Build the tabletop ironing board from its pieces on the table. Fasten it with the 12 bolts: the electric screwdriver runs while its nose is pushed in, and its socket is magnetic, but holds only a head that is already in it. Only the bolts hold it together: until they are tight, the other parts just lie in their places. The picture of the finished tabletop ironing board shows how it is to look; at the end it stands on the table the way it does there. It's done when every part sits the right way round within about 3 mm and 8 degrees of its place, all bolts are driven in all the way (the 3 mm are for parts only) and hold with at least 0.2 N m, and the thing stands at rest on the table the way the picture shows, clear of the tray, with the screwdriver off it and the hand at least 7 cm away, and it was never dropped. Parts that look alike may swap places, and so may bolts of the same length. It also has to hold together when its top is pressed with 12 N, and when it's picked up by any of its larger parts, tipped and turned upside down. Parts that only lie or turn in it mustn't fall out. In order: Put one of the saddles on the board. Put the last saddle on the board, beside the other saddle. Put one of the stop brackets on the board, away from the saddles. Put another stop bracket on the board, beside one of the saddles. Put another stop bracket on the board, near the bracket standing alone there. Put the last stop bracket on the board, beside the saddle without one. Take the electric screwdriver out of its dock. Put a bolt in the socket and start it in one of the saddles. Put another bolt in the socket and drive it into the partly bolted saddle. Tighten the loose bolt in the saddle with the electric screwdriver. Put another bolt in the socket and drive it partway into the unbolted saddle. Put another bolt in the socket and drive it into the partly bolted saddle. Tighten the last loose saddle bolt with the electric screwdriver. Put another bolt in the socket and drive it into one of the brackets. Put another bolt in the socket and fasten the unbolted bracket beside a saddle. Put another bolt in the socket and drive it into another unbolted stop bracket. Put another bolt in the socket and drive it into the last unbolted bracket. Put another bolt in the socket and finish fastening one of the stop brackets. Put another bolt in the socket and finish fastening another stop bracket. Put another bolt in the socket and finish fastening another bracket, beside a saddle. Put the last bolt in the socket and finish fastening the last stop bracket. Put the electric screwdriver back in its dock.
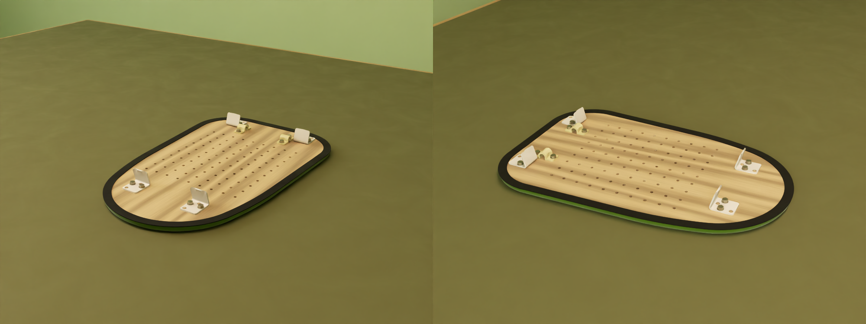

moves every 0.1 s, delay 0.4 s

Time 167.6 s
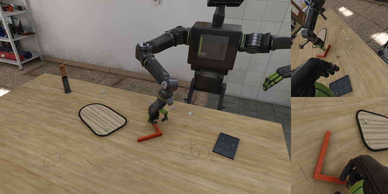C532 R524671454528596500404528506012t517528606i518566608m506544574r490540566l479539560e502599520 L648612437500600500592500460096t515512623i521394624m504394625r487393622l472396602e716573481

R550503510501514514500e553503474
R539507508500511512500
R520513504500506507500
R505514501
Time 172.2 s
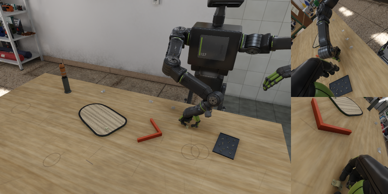C532 R558681457500600501408500539012t517528606i518566608m506544574r490540566l479539560e535612502 L648612437500600500592500460096t515512623i521394624m504394625r487393622l472396602e715573481

hold
hold
hold
hold
hold
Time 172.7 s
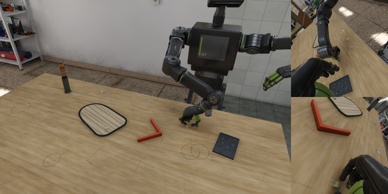C532 R558680457500600501408500539012t517528606i518566608m506544574r490540566l479539560e535612502 L648612437500600500592500460096t515512623i521394624m504394625r487393622l472396602e715573481

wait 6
R499500502
R496502503
R494505503
R496506503
R499506502
hold
R500500501
Rt500502500i500497500
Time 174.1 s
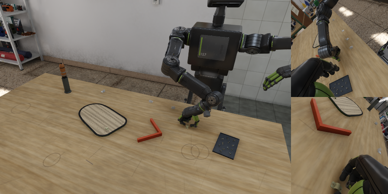C532 R556682457500600501408500539012t517528606i518566608m506544574r490540566l479539560e534613503 L648612437500600500592500460096t515512623i521394624m504394625r487393622l472396602e715573481

Rt500505500i500494500
hold
Ri501494500
Rt500502500i501494500
Ri501494500
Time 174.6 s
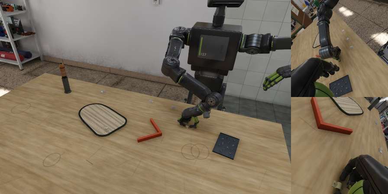C532 R557683457500600501408500539010t517529606i518565608m506544574r490540566l479539560e534613503 L648612437500600500592500460096t515512623i521394624m504394625r487393622l472396602e715573481

Rt500499500i500499499
Rt500501499i500498498m500500499r500500499l500500499
Rt501502498i501497497m500500497r500500497l501500497
Rt501504498i501496498
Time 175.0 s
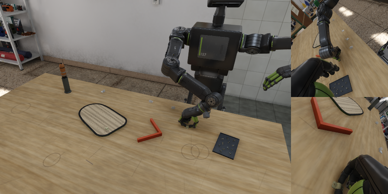C532 R556683457500600501408500539003t517533607i519558609m506544574r490540566l479539560e534613503 L648612437500600500592500460096t515512623i521394624m504394625r487393622l472396602e715573481

Rm500500497r500500497l501501497
Rm500500497r500500497l500500498
Rm500500497l500500498
Rm500500497r500500497l500500498
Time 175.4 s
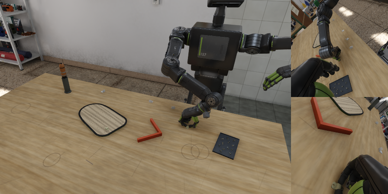C532 R556683457500600501408500539002t518533606i519557608m506544572r490540564l479539558e534613503 L648612437500600500592500460096t515512623i521394624m504394625r487393622l472396602e715573481

Rm500500497
Rm500500497r500501498l500501499
Rm500501498l500501499
Rr499501499
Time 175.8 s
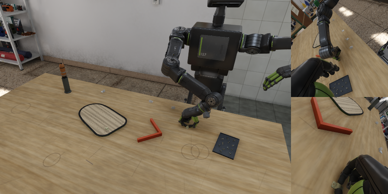C532 R557683457500600501408500539001t518534606i519557608m506544569r490540561l479539555e534613503 L648612437500600500592500460096t515512623i521394624m504394625r487393622l472396602e715573481

Ri500495498
hold
hold
hold
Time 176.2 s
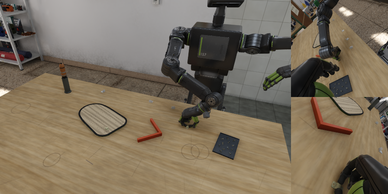C532 R557683457500600501408500539002t518534606i519557608m506544565r490541559l479540553e534613503 L648612437500600500592500460096t515512623i521394624m504394625r487393622l472396602e715573481

hold
hold
hold
Rt499502499
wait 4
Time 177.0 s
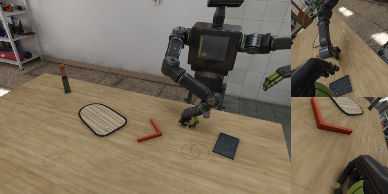C532 R557683457500600501408500539002t518534606i518557608m507545565r490541558l479540553e534613503 L648612437500600500592500460096t515512623i521394624m504394625r487393622l472396602e715573480

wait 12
R500493501
R500486501
R497475500499499499500i501495497e492482498
R492468500499497498500e486469498
R475474501500493492500e468467506
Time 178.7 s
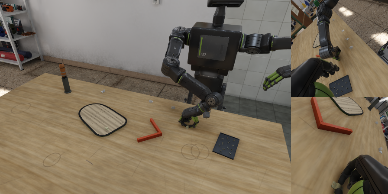C532 R557683457500600501408500539002t518534606i518557609m507545565r490541558l479540553e534613503 L648612437500600500592500460096t515512623i521394624m504394625r487393622l472396602e715573481

R457487501501487486500
R446495500500484484500
R445496500499483485500
R447497500498483487500
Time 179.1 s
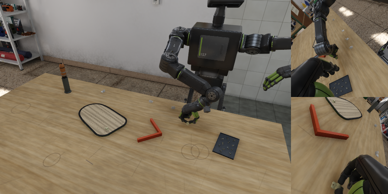C532 R554673457503600499407503536002t517534606i518557608m507545565r490541558l479540553e526602503 L648612437500600500592500460096t515512623i521394624m504394625r487393622l472396602e715574481

R449500502496483489500
R448501503495483493500
R447502504494483496500
R448501503494483498500
